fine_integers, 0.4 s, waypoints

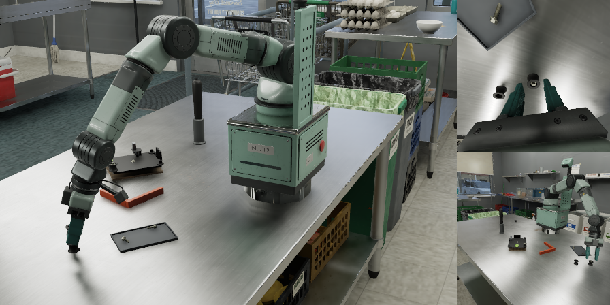R 294 540 44, 25 15 -96, -53 85 0, 40. Camera -629 1469 713, 44 -83 -35, -88 -47 -2
29351,53958,4393,-7919,27401,1140,4008

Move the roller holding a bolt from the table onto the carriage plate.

29960,54369,4213,-8697,30117,-61,4008
